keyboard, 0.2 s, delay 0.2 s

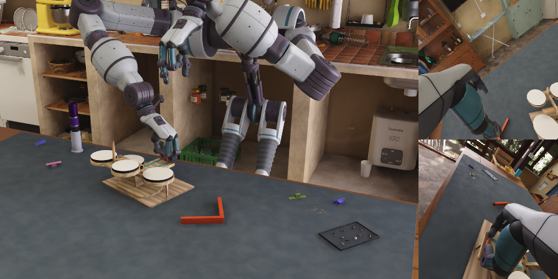R -153 710 1613, 0 100 0, 69 0 -72, 9, tips 24 38 133, 26 79 134, 8 54 86. L -98 348 1401, 1 100 -1, 49 0 87, 55, tips 22 -3 153, 22 -103 153, 9 -54 93. Base. Camera 1547, 0 37 93, 100 0 0

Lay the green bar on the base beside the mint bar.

R> a15 r21 w1 e3 z2 index 0 0 1 middle 0 0 1 L> d35 f27 w4 e4 x22 thumb 1 -7 -10 index 1 6 -3
